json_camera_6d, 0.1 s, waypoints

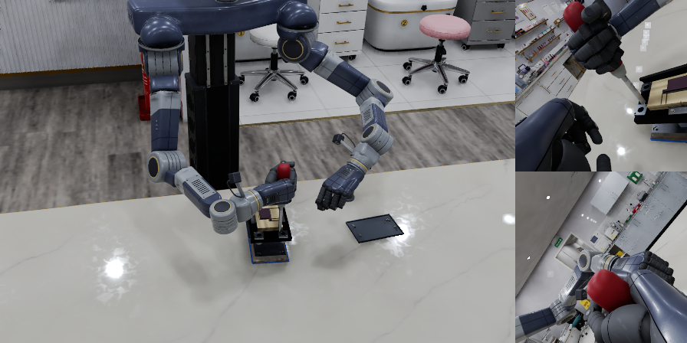R 82 -14 1578, 29 -62 73, 95 12 -28, 0, tips 35 63 103, 20 36 71, 5 36 68, -9 32 63, -22 31 60. L 188 107 1603, -23 90 38, 68 -13 72, 5, tips 18 -32 106, 18 -62 108, 6 -43 74, -10 -40 66, -22 -39 60. Base. Camera 1149, 2 -82 -57
{"right": {"position": [0.082, -0.014, 1.578], "rotation": [-0.088, -0.772, -0.629, 0.953, 0.118, -0.278], "gripper": 0.000, "thumb": [0.035, 0.063, 0.103], "index": [0.020, 0.036, 0.071], "middle": [0.005, 0.036, 0.068], "ring": [-0.009, 0.032, 0.063], "little": [-0.022, 0.031, 0.060]}, "left": {"position": [0.188, 0.107, 1.603], "rotation": [-0.696, -0.425, 0.578, 0.679, -0.129, 0.722], "gripper": 0.005, "thumb": [0.018, -0.032, 0.106], "index": [0.018, -0.062, 0.108], "middle": [0.006, -0.043, 0.074], "ring": [-0.010, -0.040, 0.066], "little": [-0.022, -0.039, 0.060]}, "base": [0.000, 0.000, 0.000]}

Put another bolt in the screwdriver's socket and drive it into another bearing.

{"right": {"position": [0.080, -0.015, 1.580], "rotation": [-0.087, -0.772, -0.630, 0.954, 0.118, -0.277], "gripper": 0.000, "thumb": [0.034, 0.065, 0.102], "index": [0.022, 0.045, 0.055], "middle": [0.004, 0.045, 0.056], "ring": [-0.011, 0.044, 0.055], "little": [-0.022, 0.042, 0.048]}, "left": {"position": [0.188, 0.107, 1.602], "rotation": [-0.700, -0.429, 0.571, 0.674, -0.132, 0.727], "gripper": 0.005, "thumb": [0.018, -0.032, 0.106], "index": [0.018, -0.061, 0.108], "middle": [0.006, -0.044, 0.074], "ring": [-0.010, -0.040, 0.065], "little": [-0.022, -0.039, 0.060]}, "base": [0.000, -0.001, 0.000]}
